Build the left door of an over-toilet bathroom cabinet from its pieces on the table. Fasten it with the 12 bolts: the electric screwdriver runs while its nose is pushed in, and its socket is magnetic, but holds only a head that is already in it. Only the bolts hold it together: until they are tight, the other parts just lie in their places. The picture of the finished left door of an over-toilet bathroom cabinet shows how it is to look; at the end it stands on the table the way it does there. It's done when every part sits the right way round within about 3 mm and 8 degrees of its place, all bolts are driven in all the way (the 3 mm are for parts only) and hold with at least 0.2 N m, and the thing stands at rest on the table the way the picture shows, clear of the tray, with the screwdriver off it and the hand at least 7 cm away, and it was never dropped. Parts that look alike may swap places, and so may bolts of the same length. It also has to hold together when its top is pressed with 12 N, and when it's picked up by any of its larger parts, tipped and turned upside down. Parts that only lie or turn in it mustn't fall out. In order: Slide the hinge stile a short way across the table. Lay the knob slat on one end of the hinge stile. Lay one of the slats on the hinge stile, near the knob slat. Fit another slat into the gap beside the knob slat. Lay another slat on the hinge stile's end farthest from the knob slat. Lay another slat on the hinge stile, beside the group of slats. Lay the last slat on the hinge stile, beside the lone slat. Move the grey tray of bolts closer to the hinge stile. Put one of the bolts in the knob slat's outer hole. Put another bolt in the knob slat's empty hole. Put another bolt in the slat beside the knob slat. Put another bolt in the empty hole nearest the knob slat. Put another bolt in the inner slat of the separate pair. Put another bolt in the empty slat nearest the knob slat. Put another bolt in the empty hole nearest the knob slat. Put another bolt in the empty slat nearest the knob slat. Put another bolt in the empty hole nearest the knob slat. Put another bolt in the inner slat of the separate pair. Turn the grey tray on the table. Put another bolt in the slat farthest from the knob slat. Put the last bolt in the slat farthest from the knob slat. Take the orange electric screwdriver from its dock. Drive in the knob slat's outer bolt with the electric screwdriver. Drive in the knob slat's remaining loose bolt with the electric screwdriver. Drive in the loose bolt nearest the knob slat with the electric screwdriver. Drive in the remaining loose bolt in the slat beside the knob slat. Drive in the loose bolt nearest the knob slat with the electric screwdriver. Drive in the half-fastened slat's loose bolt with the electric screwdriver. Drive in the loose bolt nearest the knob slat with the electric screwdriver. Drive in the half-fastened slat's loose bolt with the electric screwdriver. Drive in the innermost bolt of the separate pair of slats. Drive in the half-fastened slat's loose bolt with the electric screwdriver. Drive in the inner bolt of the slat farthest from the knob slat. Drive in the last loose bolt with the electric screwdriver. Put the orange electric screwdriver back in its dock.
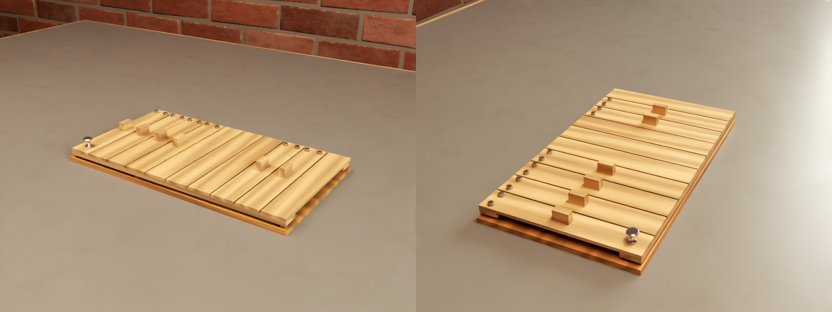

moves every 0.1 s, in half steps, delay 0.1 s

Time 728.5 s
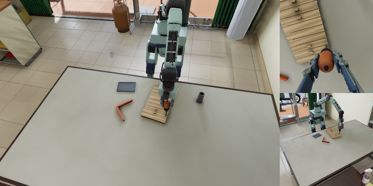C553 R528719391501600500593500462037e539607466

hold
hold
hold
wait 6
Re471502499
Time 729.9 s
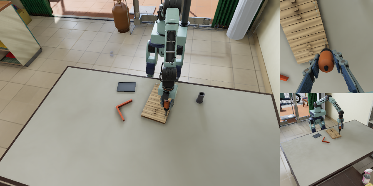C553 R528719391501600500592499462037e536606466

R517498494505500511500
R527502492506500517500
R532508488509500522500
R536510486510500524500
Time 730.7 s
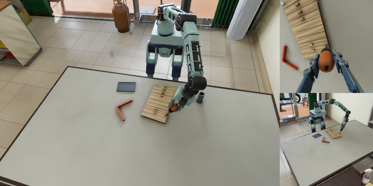C553 R539720387469594513587534464037e555624460

R518508496504500509500
R510502500501500504500
R502496500501500498500
R495486503498500492500
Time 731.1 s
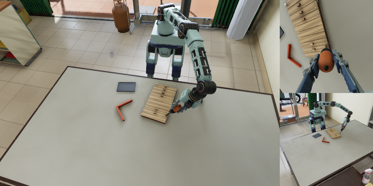C553 R542721386461591516584542465037e559635458

R489482505496500491500
R490482502496500493500
R489486498498500492500
R481484496495500487500
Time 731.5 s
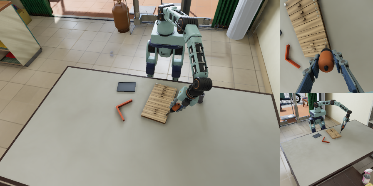C553 R541718386467593514586536464037e557628459

R469482497491500478500
R456484496487500470500
R452490495486500468500
R454492494489500470500
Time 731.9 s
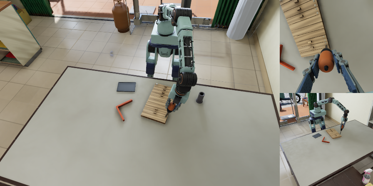C553 R533716385484599506591517462037e548617462

R464494496490500476500
R477496499492500485500
R488498501496500493500
hold
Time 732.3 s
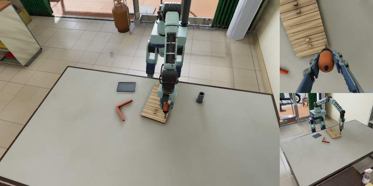C553 R526715384500600500592500462037e535611464

hold
hold
hold
hold
hold
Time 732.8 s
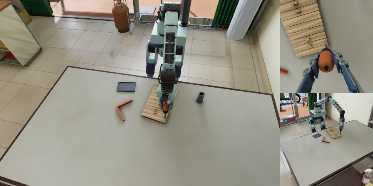C553 R526715384500600500592500462037e534610464

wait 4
R501498506
R504498518
R507500521
R505502511
R501504504
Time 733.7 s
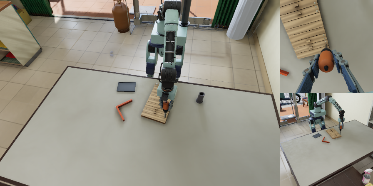C553 R527715387500600499592500462037e535608466

R498506500
hold
R500500500
hold
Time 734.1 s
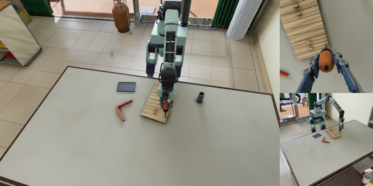C553 R527717388500600500592500462037e535608465

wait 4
R500504500
R500508500
hold
R500508500
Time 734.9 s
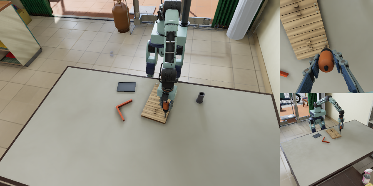C553 R527717388500600500592500462037e535608465

R500508500
R500508500
R500510500
hold
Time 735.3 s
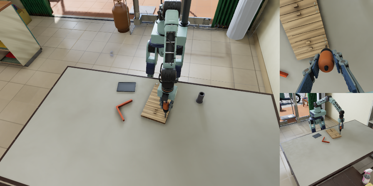C553 R527717387501600499592499462037e535608465

hold
hold
hold
hold
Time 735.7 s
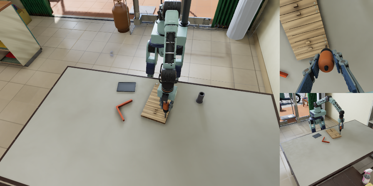C553 R527718387500600500592499462037e535609465

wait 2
R500508502
hold
R500510502
hold
